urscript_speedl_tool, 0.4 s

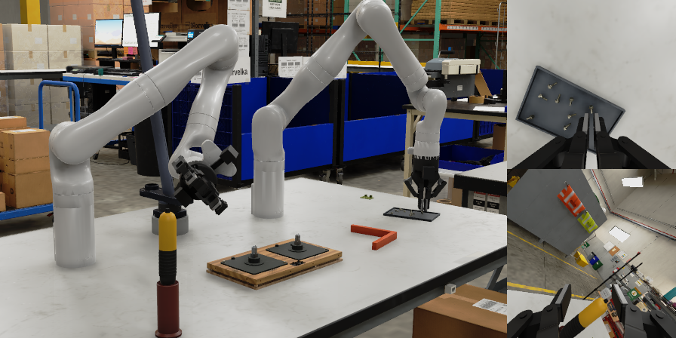R -91 271 1254, 15 -3 -99, -67 -74 -8, 57. L 519 475 2056, 0 100 0, 100 0 -4, 6. Camera 1275, 0 18 98, 100 -1 0

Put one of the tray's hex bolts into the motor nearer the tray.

speedl(in_tool([0.000, 0.000, 0.000, 0.00, 0.00, 0.00]), a=5) # right
rq_move(84) # right
speedl(in_tool([-0.011, -0.004, -0.001, -0.01, -0.01, 0.16]), a=5) # left
rq_move(228) # left
